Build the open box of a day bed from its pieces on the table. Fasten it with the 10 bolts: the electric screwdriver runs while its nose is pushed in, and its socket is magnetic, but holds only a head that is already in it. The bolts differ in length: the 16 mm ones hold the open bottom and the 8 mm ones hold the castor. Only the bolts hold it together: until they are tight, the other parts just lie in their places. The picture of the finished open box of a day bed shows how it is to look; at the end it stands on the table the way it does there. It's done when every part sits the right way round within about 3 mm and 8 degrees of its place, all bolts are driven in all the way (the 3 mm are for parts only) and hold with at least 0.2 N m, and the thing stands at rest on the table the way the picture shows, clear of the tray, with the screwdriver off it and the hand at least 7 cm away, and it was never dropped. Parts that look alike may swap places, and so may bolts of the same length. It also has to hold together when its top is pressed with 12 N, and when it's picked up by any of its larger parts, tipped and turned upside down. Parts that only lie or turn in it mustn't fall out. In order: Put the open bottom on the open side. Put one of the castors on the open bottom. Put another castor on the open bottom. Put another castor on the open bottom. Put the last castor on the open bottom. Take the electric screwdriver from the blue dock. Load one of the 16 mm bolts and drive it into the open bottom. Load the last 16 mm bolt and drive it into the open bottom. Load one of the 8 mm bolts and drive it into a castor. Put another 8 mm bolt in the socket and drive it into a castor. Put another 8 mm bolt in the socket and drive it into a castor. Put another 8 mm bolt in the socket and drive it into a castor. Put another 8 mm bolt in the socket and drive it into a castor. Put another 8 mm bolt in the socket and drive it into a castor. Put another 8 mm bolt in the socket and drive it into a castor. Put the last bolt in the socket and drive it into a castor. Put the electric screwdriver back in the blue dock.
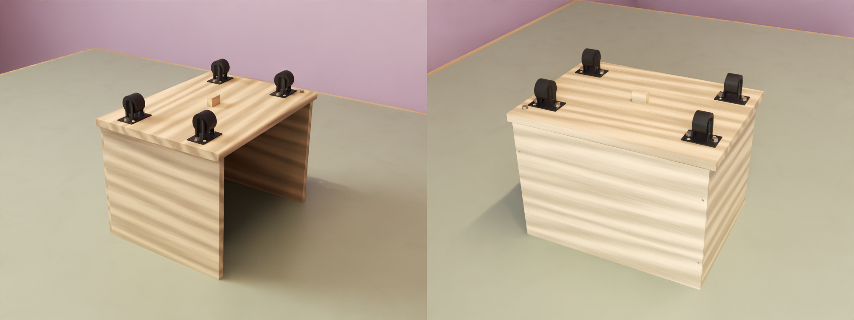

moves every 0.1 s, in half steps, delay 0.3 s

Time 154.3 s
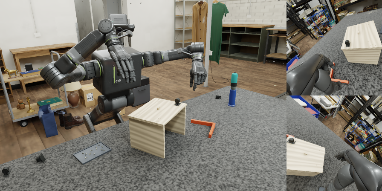C521 R476567481502600505557503418096t515488623i521606624m504606625r487607622l472604602e401563483 L566607540481598494489504599026t515481624i515425625m507456575r490460566l479461559e585570634

L558528585496460511500
L559530587496458511500
L554530586496458509500
L554530586496460509500e451522583
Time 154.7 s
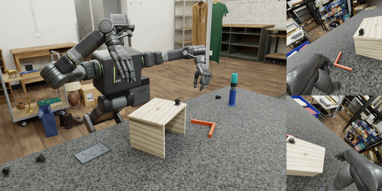C521 R476567481502600505557503418096t515488623i521606624m504606625r487607622l472604602e401563483 L575614556476596487463503593026t515481624i515425625m507456575r490460566l479461559e581575654

L554532586494460510500
L556534586494460510500e445522572
L558530585494458508500
L556532586492458508500
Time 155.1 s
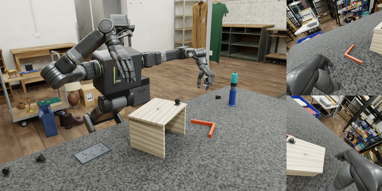C521 R476567481502600505557503418096t515488623i521606624m504606625r487607622l472604602e401563483 L584620572475594477439503579026t515481624i515425625m507456575r490460566l479461559e572579672

L554530586491460506500e443510554
L552530587491460506500
L555528588491460504500
L555530588491458504500e449508538
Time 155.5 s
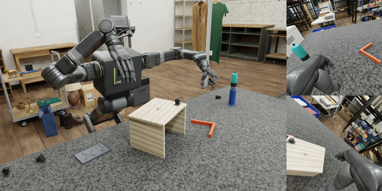C521 R476567481502600504557503418096t515488623i521606624m504606625r487607622l472604602e402564483 L594627586477591466419502559026t515481624i515425625m507456575r490460566l479461559e561582685

Re498498500 L554528584491458504500
L553526580491458504500e461510525
Re505508497 L551534581491460504500
L550524577490460500500e466498520
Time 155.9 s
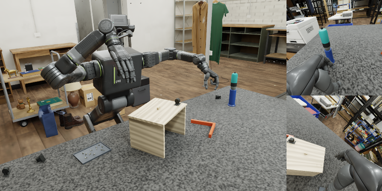C521 R476567481502600505557503418096t515488623i521606624m504606625r487607622l472604602e401563483 L604632601485588455406502535026t515481624i515425625m507456575r490460566l479461559e551583694

L548532577490462502500
L541528564492468500500
L531536544494478499500
L518534525498486498500
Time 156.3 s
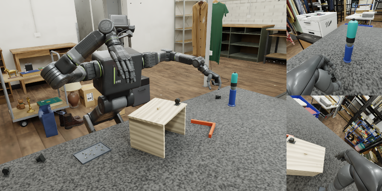C521 R476567481502600505557503418096t515488623i521606624m504606625r487607622l472604602e401563483 L614639614496584446400501509026t515481624i515425625m507456575r490460566l479461559e543586698

L508526508
L500514500500498500500
hold
L498500498
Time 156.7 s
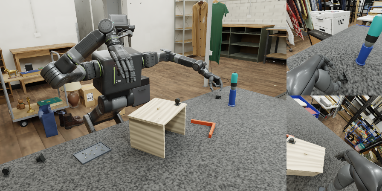C521 R476567482502600504557503418096t515488623i521606624m504606625r487607622l472604602e401563483 L620645621504582443400501495026t515481624i515425625m507456575r490460566l479461559e541586699

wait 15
L500500498
L499506494
L497516488
L496522482e509516494
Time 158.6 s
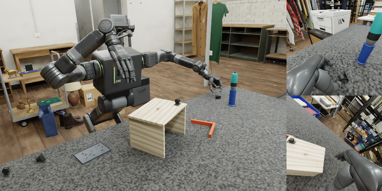C521 R476567482502600504557503418096t515488623i521606624m504606625r487607622l472604602e401563483 L620647621504582443400501495026t515481624i515425625m507456575r490460566l479461559e541587699

L496526480500498500500t500499500
L498522482t501495500i501504500m500500499
L496518484t501490499i501509499m500500497r500500497l500500498
L497512488t501486498i501513498
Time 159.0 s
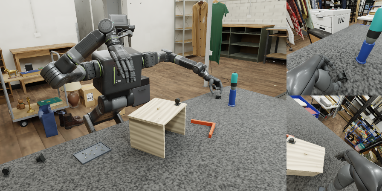C521 R476567482502600504557503418096t515488623i521606624m504606625r487607622l472604602e401563483 L620650619504582443400501495026t515481624i515425625m507456575r490460566l479461559e543588698

L498508492t501487497i501513497m500500497r500500497l501500497
Lt499506501i499495501m499500502r500500502l500500502
Lt499510502r500500502l500500502
Lt499506502i499494502r500500503
